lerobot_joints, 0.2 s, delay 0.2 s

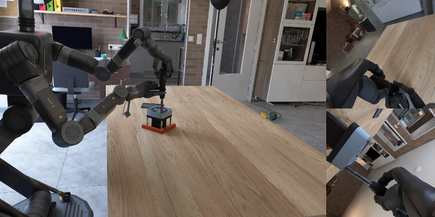R joints 32 13 -41 100 -25 -30 -42, 613 -31 213, 97 -25 7, 25 97 2, 18, tips 15 30 123, 23 62 125, 7 64 125, -10 43 56, -22 42 51. L joints 71 -8 -28 74 21 -95 7, 607 -35 291, 8 3 -100, -87 49 -6, 25, tips 16 -24 124, 23 -62 125, 7 -66 124, -10 -43 56, -22 -42 51. Torso joints 270. Base. Camera 339 -1270 536, 21 93 -31, 98 -20 5
{"right_j1.pos": 32.0, "right_j2.pos": 13.2, "right_j3.pos": -41.4, "right_j4.pos": 100.5, "right_j5.pos": -25.3, "right_j6.pos": -29.6, "right_j7.pos": -41.7, "right_grip.pos": 19, "right_thumb_x.pos": 14.9, "right_thumb_y.pos": 30.3, "right_thumb_z.pos": 123.5, "right_index_x.pos": 23.1, "right_index_y.pos": 62.3, "right_index_z.pos": 125.1, "right_middle_x.pos": 6.5, "right_middle_y.pos": 63.7, "right_middle_z.pos": 124.7, "right_ring_x.pos": -10.1, "right_ring_y.pos": 42.7, "right_ring_z.pos": 55.8, "right_little_x.pos": -21.7, "right_little_y.pos": 41.6, "right_little_z.pos": 51.0, "left_j1.pos": 70.7, "left_j2.pos": -7.6, "left_j3.pos": -28.2, "left_j4.pos": 74.1, "left_j5.pos": 21.3, "left_j6.pos": -95.4, "left_j7.pos": 7.0, "left_grip.pos": 26, "left_thumb_x.pos": 16.4, "left_thumb_y.pos": -23.7, "left_thumb_z.pos": 124.0, "left_index_x.pos": 23.3, "left_index_y.pos": -61.9, "left_index_z.pos": 124.8, "left_middle_x.pos": 7.4, "left_middle_y.pos": -65.8, "left_middle_z.pos": 124.2, "left_ring_x.pos": -9.9, "left_ring_y.pos": -43.0, "left_ring_z.pos": 55.9, "left_little_x.pos": -21.9, "left_little_y.pos": -41.8, "left_little_z.pos": 50.8, "t1.pos": 270.4, "forward.pos": 0.0, "left.pos": 0.0, "turn_left.pos": 0.0}

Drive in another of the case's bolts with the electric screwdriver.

{"right_j1.pos": 32.3, "right_j2.pos": 13.7, "right_j3.pos": -42.1, "right_j4.pos": 101.9, "right_j5.pos": -24.1, "right_j6.pos": -31.1, "right_j7.pos": -42.1, "right_grip.pos": 3, "right_thumb_x.pos": 21.5, "right_thumb_y.pos": 50.8, "right_thumb_z.pos": 116.4, "right_index_x.pos": 21.3, "right_index_y.pos": 46.8, "right_index_z.pos": 119.1, "right_middle_x.pos": 5.6, "right_middle_y.pos": 50.1, "right_middle_z.pos": 118.2, "right_ring_x.pos": -10.6, "right_ring_y.pos": 42.5, "right_ring_z.pos": 55.9, "right_little_x.pos": -21.3, "right_little_y.pos": 41.5, "right_little_z.pos": 51.0, "left_j1.pos": 72.6, "left_j2.pos": -5.4, "left_j3.pos": -31.4, "left_j4.pos": 74.0, "left_j5.pos": 24.9, "left_j6.pos": -94.6, "left_j7.pos": 9.3, "left_grip.pos": 11, "left_thumb_x.pos": 10.8, "left_thumb_y.pos": -51.0, "left_thumb_z.pos": 115.1, "left_index_x.pos": 21.8, "left_index_y.pos": -54.4, "left_index_z.pos": 122.9, "left_middle_x.pos": 6.5, "left_middle_y.pos": -54.2, "left_middle_z.pos": 119.6, "left_ring_x.pos": -9.9, "left_ring_y.pos": -42.8, "left_ring_z.pos": 55.6, "left_little_x.pos": -21.6, "left_little_y.pos": -41.8, "left_little_z.pos": 50.9, "t1.pos": 269.1, "forward.pos": 0.0, "left.pos": 0.1, "turn_left.pos": 0.0}
